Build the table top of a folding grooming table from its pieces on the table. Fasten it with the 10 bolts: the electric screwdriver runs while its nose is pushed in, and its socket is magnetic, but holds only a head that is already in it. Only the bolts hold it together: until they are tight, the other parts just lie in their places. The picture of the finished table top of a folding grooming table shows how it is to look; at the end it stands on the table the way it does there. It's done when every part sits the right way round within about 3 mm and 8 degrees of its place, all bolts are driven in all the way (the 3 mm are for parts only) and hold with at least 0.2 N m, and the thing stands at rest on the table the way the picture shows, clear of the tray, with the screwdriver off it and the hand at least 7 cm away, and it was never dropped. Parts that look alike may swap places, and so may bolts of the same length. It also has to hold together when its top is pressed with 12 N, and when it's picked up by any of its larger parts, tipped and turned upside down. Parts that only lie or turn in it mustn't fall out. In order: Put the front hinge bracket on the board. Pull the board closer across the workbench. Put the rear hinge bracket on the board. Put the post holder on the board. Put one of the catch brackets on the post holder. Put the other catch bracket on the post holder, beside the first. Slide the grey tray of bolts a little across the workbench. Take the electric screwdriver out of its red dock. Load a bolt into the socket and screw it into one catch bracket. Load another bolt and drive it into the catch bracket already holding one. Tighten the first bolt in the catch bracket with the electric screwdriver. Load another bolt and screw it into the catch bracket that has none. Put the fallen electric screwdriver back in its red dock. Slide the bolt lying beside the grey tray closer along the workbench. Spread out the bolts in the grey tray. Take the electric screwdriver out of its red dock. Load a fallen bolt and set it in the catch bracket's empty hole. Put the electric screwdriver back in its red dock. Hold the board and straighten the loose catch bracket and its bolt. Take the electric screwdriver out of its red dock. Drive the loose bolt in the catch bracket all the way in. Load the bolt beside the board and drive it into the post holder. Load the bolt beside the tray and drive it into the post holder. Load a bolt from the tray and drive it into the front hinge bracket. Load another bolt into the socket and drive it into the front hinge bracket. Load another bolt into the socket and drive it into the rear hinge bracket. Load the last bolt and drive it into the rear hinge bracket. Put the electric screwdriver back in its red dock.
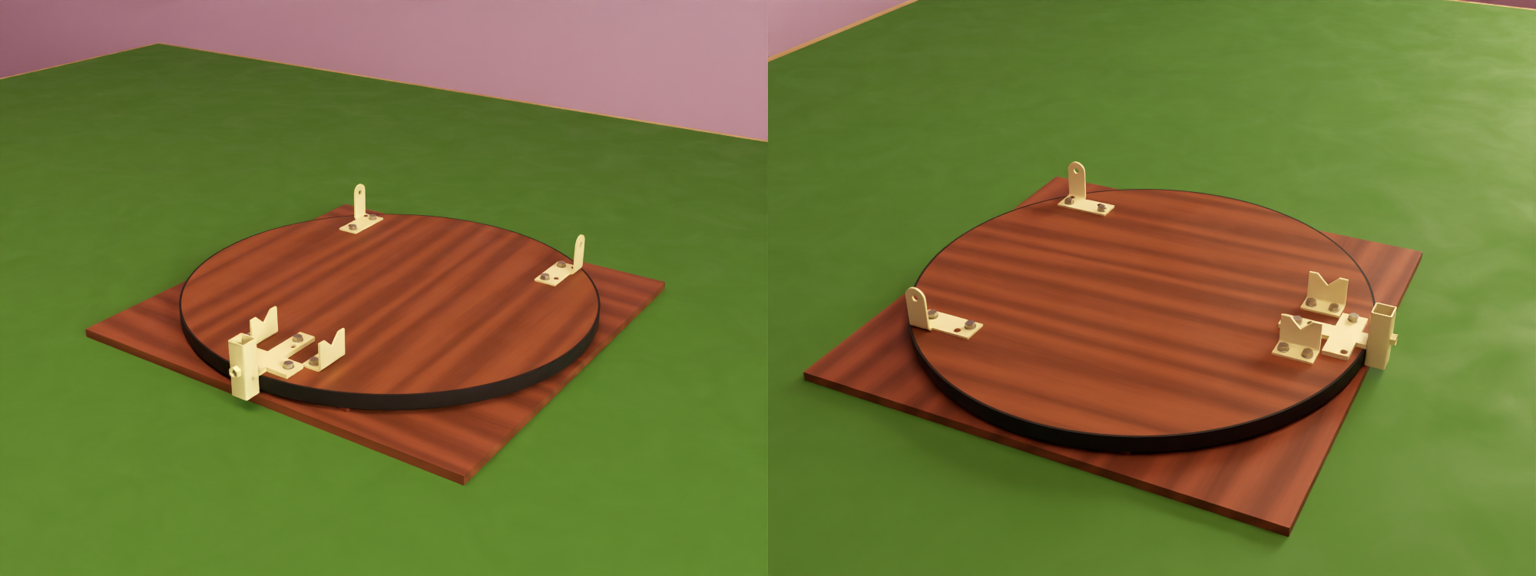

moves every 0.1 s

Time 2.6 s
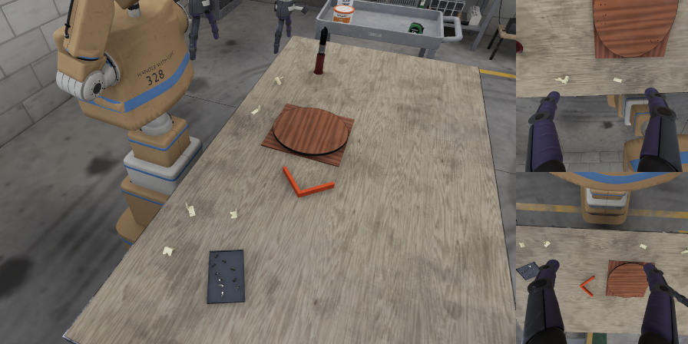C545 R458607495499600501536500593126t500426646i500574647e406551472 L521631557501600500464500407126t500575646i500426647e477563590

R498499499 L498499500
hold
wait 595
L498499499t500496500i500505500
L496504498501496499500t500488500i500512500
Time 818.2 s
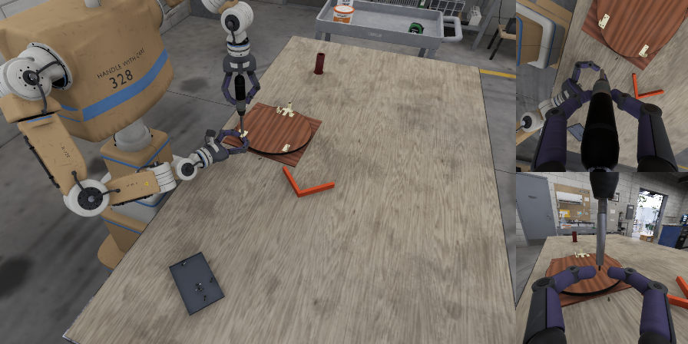C545 R486672468574498567567500426014t500484630i500515631e390657388 L485637468501600497599500512023t500520646i500479646e468552522

hold
hold
hold
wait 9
R499499500
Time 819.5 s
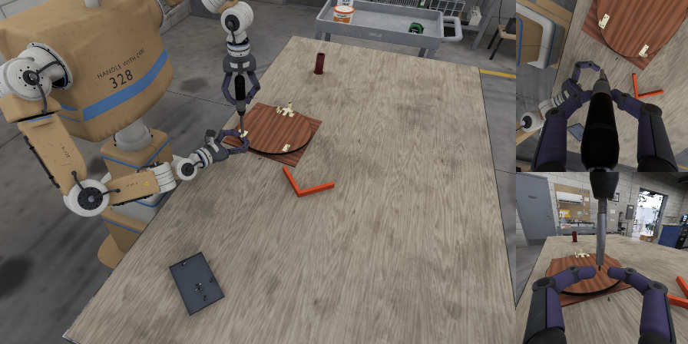C545 R486672468574498567567500426014t500484630i500515631e390657388 L485637468501600497599500512023t500520646i500479646e468552522

R495499497
R491499493 L500498502
R487499486498500500500e493494484 L502499505e500499502
R485500478495500501500t500501500i500499499 L505501509500499500500
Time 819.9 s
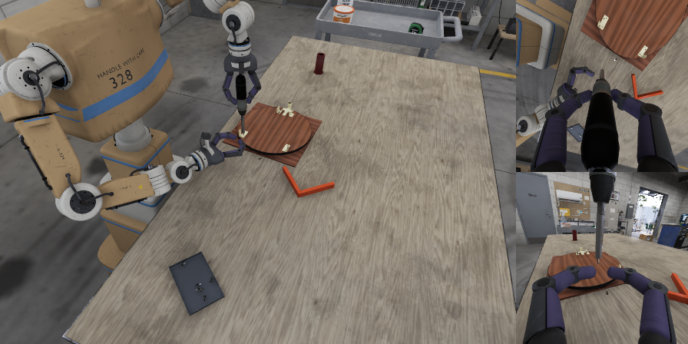C545 R482673462574500567567498426014t500484630i500515631e387655384 L486638469501600497599499512023t500520646i500479646e468551523

R485502470490500502500t500504499i500495498 L512504517500498500500
R487504464486500503500t500507497i500491495 L518507525500497500500
R490506457482500504500t500508496i500488494 L523509532499496500500
R492507454479499505500t500507497i500490495 L526510538500495500500
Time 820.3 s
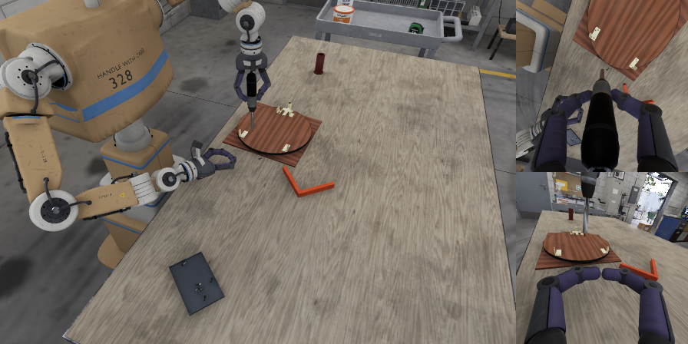C545 R477676445574519564567485427000t500491627i500506626e381647370 L494642480501600497598500517023t500520646i500479646e472553531

R493507454478498506500t500497503i500505504 L527510540500495500500
R493508454477498507500 L528510541500495500500
R493508454477497507500e503466477 L528510540500495499500e514516527
R493507452477495507500 L529511540500495499500e515521526
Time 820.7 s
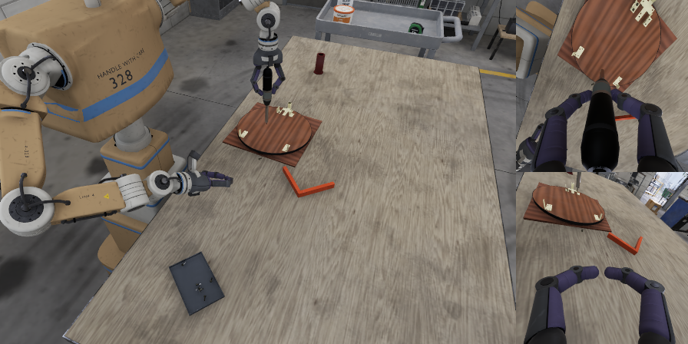C545 R474680424569547556572467438007t500487630i500511630e380633358 L507647498501600497597500525023t500519646i500479646e478558544

R494508453478494508500 L528511539500495500500e513521523
R496508453478494508500 L527511539501495500500
R496508452478493509500 L528511540501494499500
R495508451478493510500 L529510541500494499500e507518516
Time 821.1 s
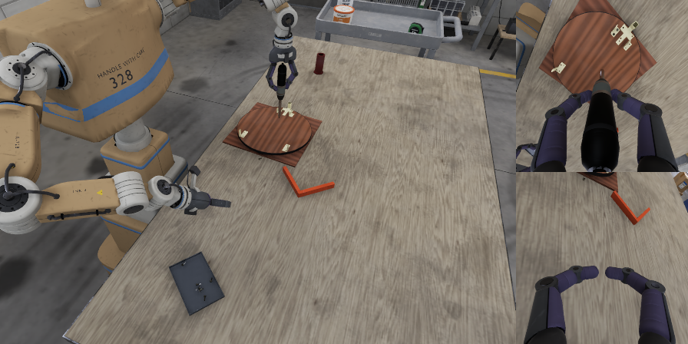C545 R473684405559568544580459455008t500487630i500512631e382621353 L518652513501600498595500532023t500520646i500480646e482565555

R494507453479492510500 L528510538500495500500
R494507453479491511500 L526511537500496500500
R493507453480491512500 L521508529500496499500
R493507453481490512500 L515505522
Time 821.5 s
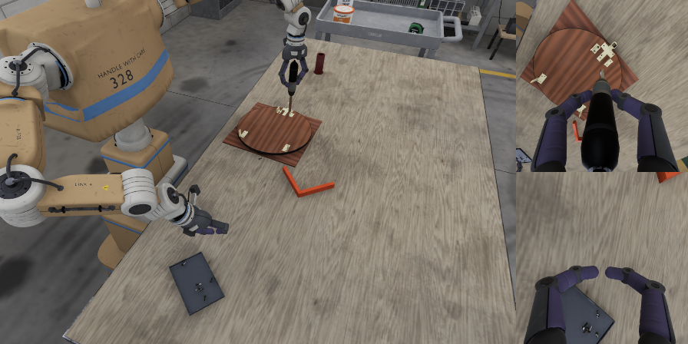C545 R470689383543586527590462478008t500487630i500512631e388614352 L529657528500600497592501538023t500520646i500480646e484571560

R494507453482490512500 L508502514501498499500
R494509453482489513500 L503500506e503508498
R494510455482489514500 L500498502
R495509455483489514500
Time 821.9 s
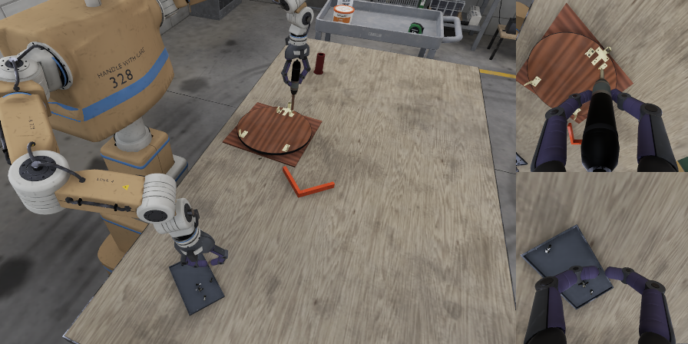C545 R468693361523597508597476502008t500487630i500512631e400609356 L532659532501600498592500540023t500520646i500480646e485574560

R495508459485490514500
R494506464487491513500
R496504473489493509500
R498503482492495506500
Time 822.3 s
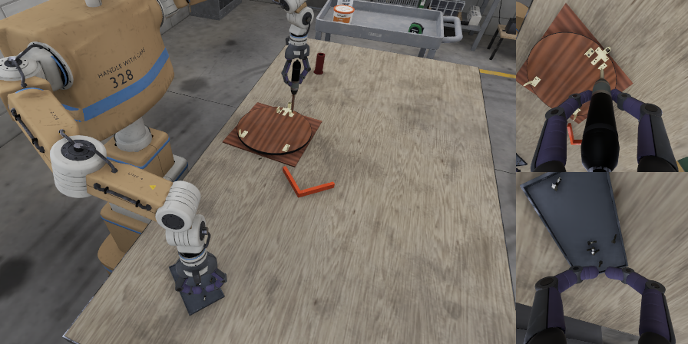C545 R466697344505599490598497519008t500487630i500512631e413607365 L532659532501600498592500540023t500520646i500480646e485574560

R499501491
hold
R498499501499500500500
R498499502
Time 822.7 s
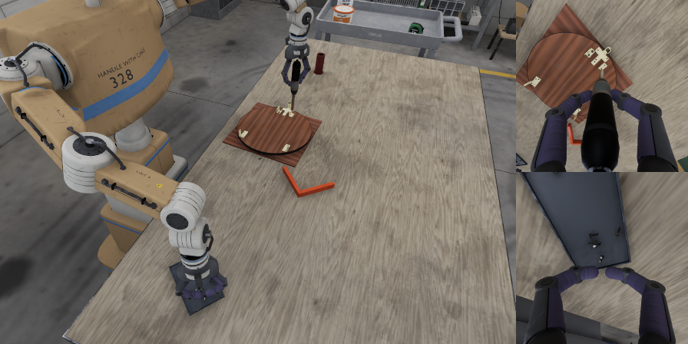C545 R466697342504599488598499520008t500487630i500512631e416608369 L532659532501600498592500540023t500520646i500480646e485574560

hold
hold
hold
hold
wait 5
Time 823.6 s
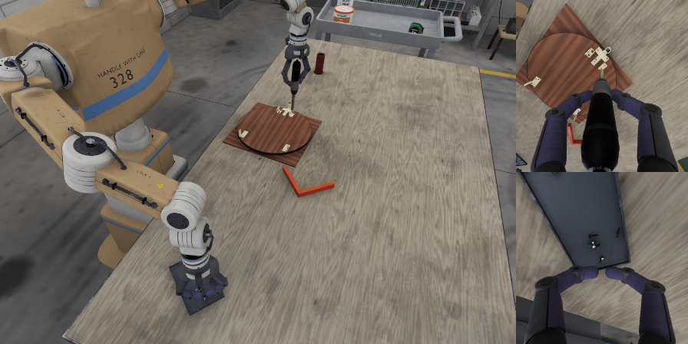C545 R466697342504599488598499520008t500487630i500512631e416608369 L532659532501600498592500540023t500520646i500480646e485574560

hold
hold
hold
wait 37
L497502500
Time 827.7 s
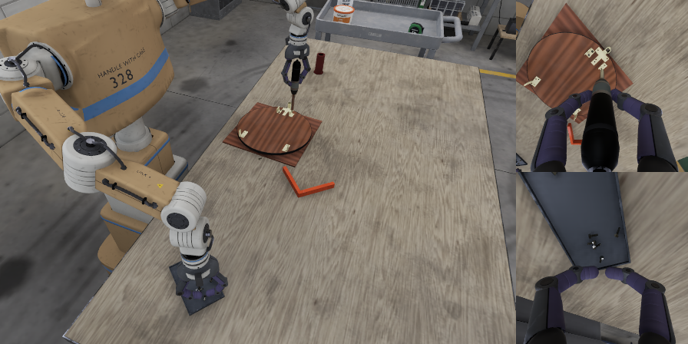C545 R466697342504599488598499520008t500487630i500512631e416608369 L532659532501600498592500540023t500520646i500480646e485574560

L496508499
L496510499
L497506500
L498501500
